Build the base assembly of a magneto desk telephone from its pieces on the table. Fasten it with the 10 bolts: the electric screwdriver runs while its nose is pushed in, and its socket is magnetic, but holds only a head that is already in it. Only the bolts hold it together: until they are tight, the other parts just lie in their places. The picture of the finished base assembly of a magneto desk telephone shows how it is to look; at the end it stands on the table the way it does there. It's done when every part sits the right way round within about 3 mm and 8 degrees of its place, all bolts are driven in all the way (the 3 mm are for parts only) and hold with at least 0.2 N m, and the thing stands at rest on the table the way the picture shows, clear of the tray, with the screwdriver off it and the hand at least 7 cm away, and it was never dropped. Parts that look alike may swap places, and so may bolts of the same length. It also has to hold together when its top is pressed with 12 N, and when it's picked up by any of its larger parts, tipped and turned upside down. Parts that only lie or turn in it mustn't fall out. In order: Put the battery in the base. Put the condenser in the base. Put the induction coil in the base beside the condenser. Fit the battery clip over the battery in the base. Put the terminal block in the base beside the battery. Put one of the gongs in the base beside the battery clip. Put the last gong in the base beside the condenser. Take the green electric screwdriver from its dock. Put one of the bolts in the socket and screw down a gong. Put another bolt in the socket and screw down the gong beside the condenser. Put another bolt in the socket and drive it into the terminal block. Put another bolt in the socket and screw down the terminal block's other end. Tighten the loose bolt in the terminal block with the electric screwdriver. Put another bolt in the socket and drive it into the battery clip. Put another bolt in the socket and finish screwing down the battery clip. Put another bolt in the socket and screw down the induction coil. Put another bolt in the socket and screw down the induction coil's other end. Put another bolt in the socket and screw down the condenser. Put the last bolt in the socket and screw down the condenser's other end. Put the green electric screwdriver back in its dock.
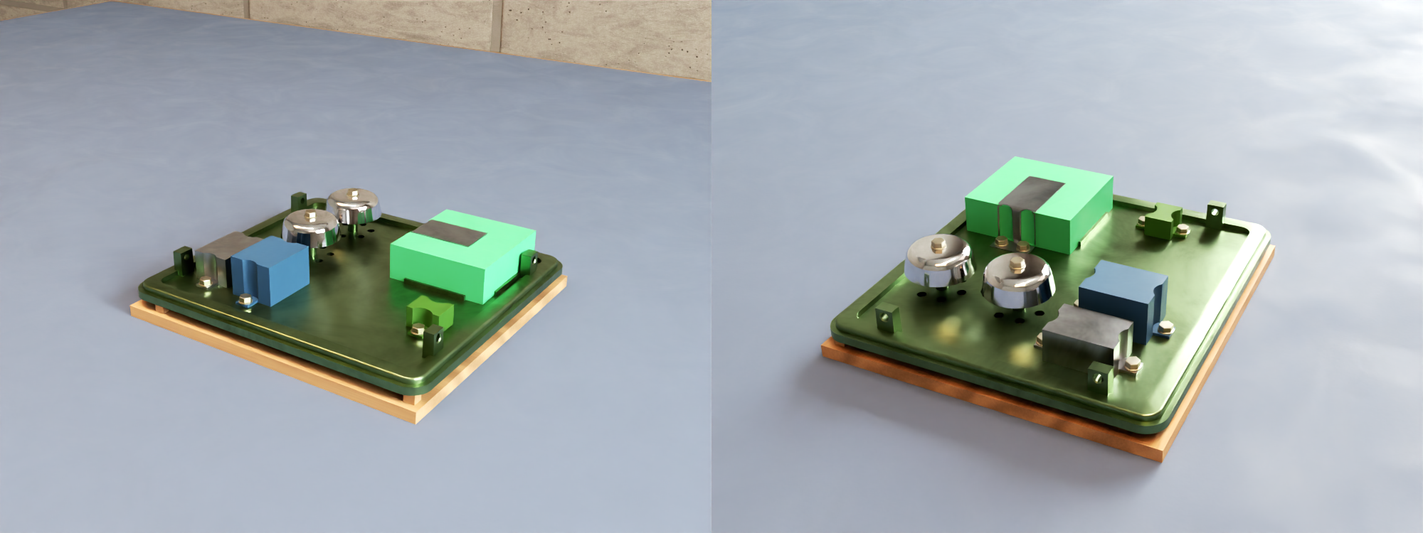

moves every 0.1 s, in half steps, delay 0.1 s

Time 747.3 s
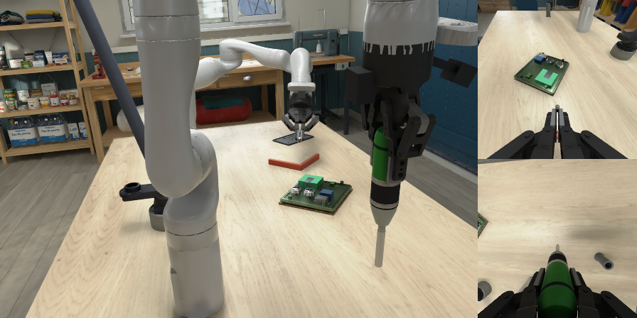C520 R543546374502599512515512402038e474447399 L540593552485564424401496516002e489536659

R518494605508500498500 L496488473489506494500
R515496608510500499500 L498494487
R510498608508498498500 L499498497
R508498607508498498500
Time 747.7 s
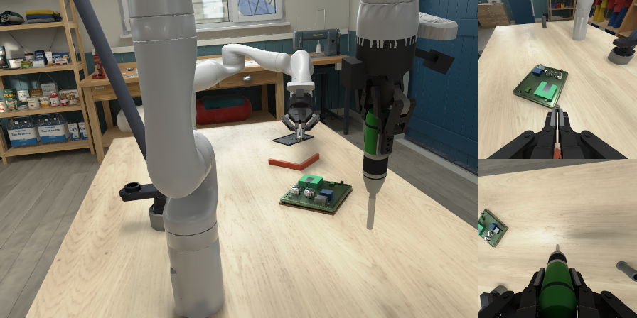C520 R547545397504598518516517403038e470447400 L540591548485560422402499519002e490538659

R508498607508500498500
R508496607510500499500
R507498606508500498500 L500500500
R507498606508500498500
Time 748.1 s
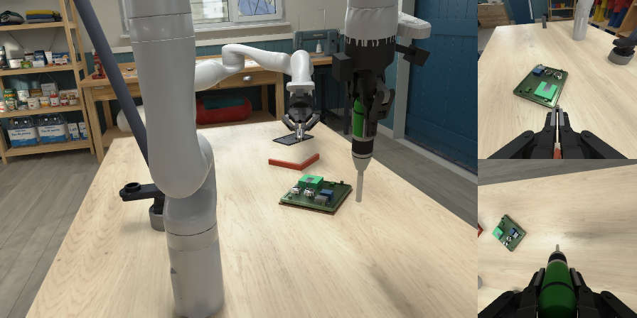C520 R548545417505597523516522404038e469447400 L540591548485560422402499519002e490538659

R505500609508500498500
R502500610507500499500
R499502611507500499500
R498500610508500498500
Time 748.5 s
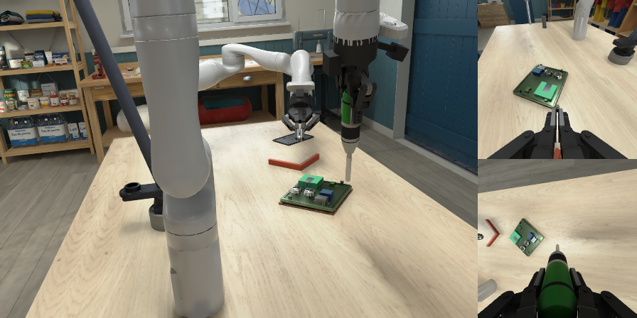C520 R549546443505596528516527405038e472447400 L540591548485560422402499519002e490538659

R494500608510500499500
R492500607508500498500
R493504605508500498500
R491504606508498498500
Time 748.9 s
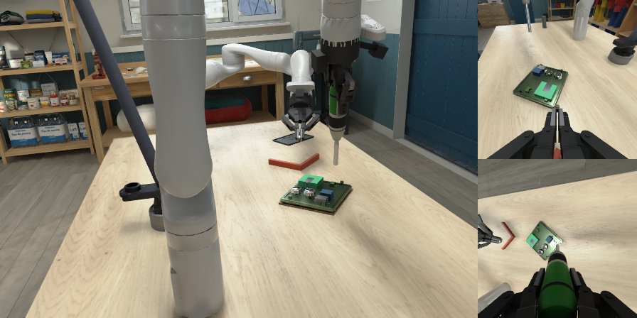C520 R547547466506594533516532407038e478447402 L540591548485560422402499519002e490538659

R490502603508500498500
R488500607509500496500
R486502606509500496500
R481504603508500498500
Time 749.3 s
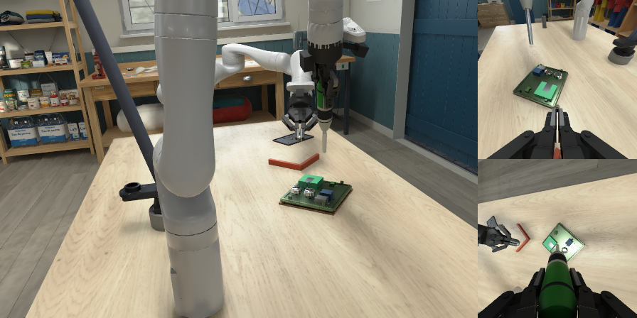C520 R545548486508592537517536408038e484448404 L540591548485560422402499519002e490538659

R476504603510500499500
R472504603510500499500
R472504603508500498500
R475502593506500497500
